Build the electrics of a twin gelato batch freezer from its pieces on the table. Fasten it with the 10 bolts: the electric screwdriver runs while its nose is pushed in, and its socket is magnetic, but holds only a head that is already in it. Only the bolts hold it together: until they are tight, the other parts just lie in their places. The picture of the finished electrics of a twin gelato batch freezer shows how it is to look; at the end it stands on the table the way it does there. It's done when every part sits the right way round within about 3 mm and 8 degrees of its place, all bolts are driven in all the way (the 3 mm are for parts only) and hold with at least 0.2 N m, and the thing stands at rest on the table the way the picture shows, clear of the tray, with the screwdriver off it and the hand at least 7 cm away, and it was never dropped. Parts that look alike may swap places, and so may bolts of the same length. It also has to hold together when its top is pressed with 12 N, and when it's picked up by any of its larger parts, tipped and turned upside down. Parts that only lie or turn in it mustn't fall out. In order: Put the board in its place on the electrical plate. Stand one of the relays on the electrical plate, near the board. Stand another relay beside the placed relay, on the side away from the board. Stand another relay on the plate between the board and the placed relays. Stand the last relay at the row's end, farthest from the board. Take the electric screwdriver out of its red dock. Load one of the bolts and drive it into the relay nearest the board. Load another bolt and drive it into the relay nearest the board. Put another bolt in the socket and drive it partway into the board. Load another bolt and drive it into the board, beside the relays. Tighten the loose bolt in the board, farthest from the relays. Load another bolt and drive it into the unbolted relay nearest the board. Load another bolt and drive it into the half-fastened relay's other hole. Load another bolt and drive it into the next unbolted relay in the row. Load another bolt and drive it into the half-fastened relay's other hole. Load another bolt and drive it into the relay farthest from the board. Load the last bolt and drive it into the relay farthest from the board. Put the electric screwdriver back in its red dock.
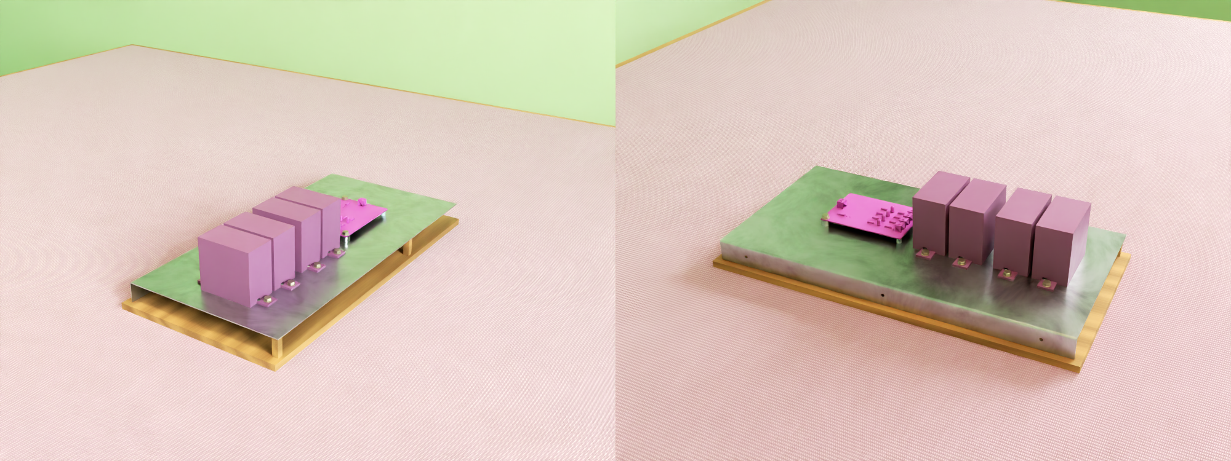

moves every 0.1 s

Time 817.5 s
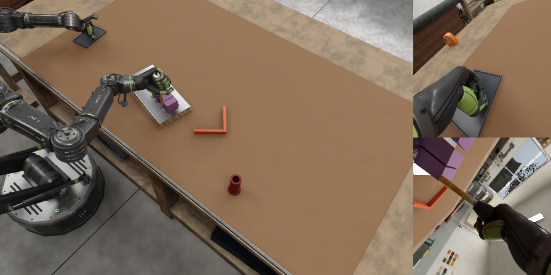C557 R460725444589503454546504589000t535563603i519536570m505535570r491531564l478531561e389704373 L346778581519598509524504403000t518461605i520448607m506456570r490460562l479461557e266730549

Rt499503498 Lm500500497r500500497
Rt499504498i501508486 Lm500500497r500500497l500500498
Li500503499m500500497r500499497l500500498
R497497504501500501500t499504498m500508487 L498501500t500496499i500504498m500500497l500500498
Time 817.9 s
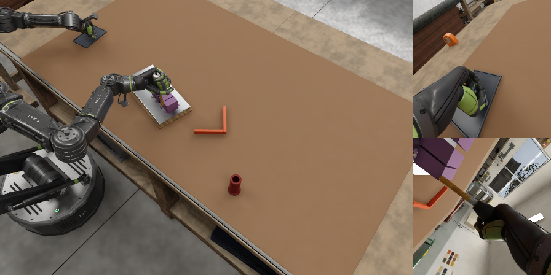C557 R460725444589503454546504589000t535564603i519536570m505535570r491531564l478531561e389704373 L346778581519598509524504403000t518461605i520448607m506456567r490460559l479460554e266730549

R493497509503499503500 L498499500m500500497r499499498l500499498
R487495518506498506500t498505497 L499493499499501500500m500499498
R481493527509498509500 L500486497498504500500m500499498r500499499l500499499
R476495535512498511500i502507487 L503479494497509499500t501496498m500499499
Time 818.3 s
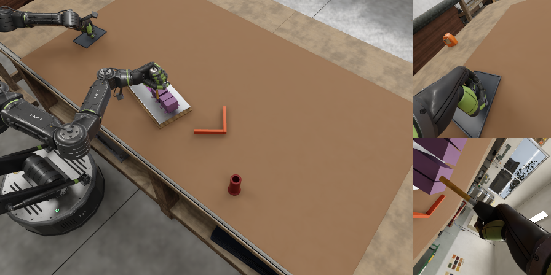C557 R456725449589511456544502590000t535564603i519536570m506535569r491531564l478531561e391704377 L346776581519598507523503403000t518460605i519448607m506456564r490459557l479459552e265729549

R473499539513497513500t498505497 L505476491495513499500r500499499l500499499
R472502541513496513500t499504498 L506477489493515500500r499499499
R472505542513497513500t499502499 L506479489492516499500
R471507542513497513500e510505531 L506482488492517498500r500499500e493490506
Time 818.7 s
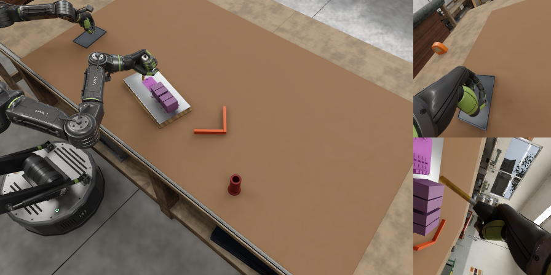C557 R444727469586537466540492591000t535564603i520536570m506535569r491531564l478531561e396707388 L350766576520598494500493400000t518460605i519448607m506455563r490458556l478458551e263725552

R471507542513497513500t499502499 L506484488492517497500
R471506541513497513500 L506484488493517497500
R471507541513497513500 L506484487492517496500
R471507542512497512500m499508488 L506482488492517495500
